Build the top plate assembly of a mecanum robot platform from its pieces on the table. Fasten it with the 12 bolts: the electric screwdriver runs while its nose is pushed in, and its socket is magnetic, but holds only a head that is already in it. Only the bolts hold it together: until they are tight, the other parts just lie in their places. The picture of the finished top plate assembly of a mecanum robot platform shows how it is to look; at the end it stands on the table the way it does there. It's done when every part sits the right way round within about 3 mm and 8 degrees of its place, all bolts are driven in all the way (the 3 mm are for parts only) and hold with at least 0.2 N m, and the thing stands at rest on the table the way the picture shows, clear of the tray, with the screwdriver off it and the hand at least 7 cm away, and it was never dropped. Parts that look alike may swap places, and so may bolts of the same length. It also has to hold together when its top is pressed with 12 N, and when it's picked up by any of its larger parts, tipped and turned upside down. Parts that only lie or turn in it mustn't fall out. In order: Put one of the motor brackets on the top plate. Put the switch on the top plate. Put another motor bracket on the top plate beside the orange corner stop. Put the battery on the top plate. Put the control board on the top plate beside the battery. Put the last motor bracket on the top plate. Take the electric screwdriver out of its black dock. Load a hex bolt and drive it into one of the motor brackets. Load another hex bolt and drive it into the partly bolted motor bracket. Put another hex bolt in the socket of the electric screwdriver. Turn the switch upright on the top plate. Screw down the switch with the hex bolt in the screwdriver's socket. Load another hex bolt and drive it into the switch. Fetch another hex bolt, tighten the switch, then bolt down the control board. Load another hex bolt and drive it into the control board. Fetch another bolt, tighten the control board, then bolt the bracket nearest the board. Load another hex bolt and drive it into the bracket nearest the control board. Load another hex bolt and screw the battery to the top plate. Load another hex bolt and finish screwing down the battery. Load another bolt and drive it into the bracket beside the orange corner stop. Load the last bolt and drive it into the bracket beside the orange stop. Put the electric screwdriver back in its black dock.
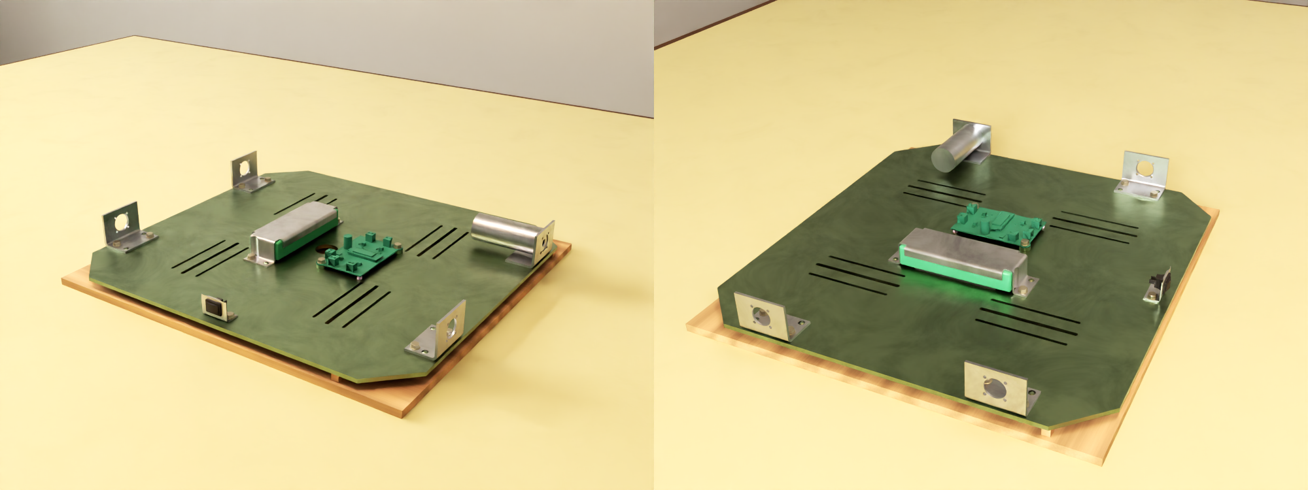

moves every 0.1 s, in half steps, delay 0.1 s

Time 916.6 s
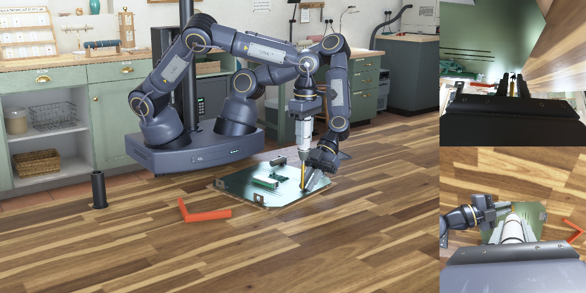C518 R556609592499600500432500426035e481531606 L558648594446567450568500427017e596553679

hold
hold
hold
hold
hold
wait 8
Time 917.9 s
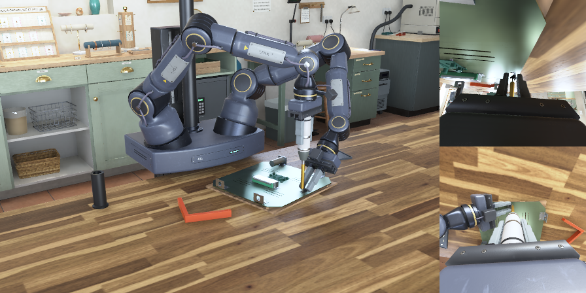C518 R556609592499600500432500426035e481531606 L558648594446567450568500427017e596553679

hold
hold
hold
hold
hold
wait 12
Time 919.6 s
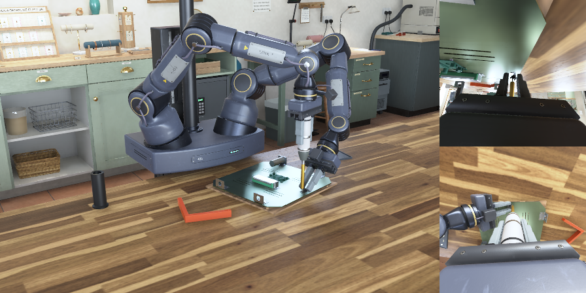C518 R556609592499600500432500426035e481531606 L558648594446567450568500427017e596553679

hold
hold
hold
hold
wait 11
R497496505
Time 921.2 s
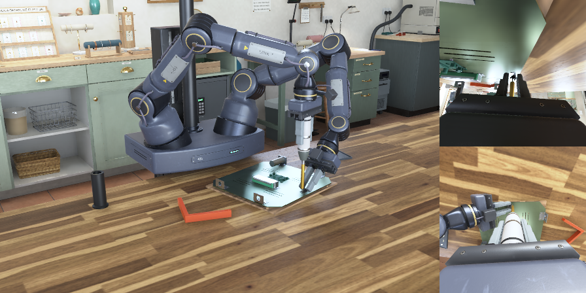C518 R556609592499600500432500426035e481531606 L558648594446567450568500427017e596553679

R496498507
R496498507
R497498505
R499500502
R499500502
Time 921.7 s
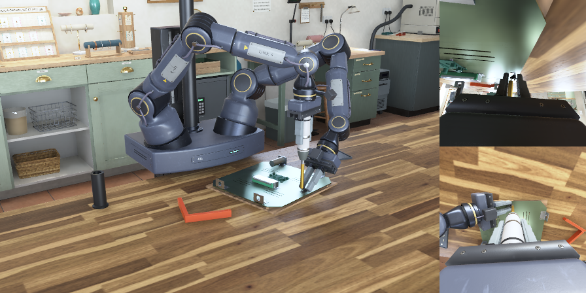C518 R556610593499600500432500426035e481530607 L558648594446567450568500427017e596553679

R497500503
hold
R496498501
R498498501
R498500501
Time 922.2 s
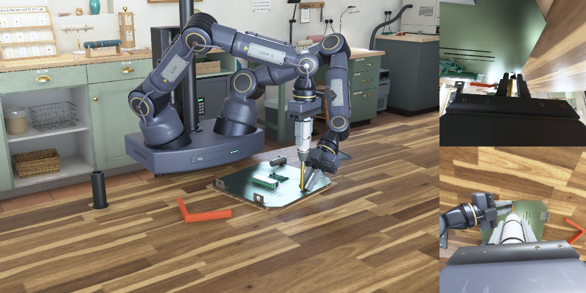C518 R556611594500600500432500426035e481530607 L558648594446567450568500427017e597553679

R498500501
R496500501
hold
hold
hold
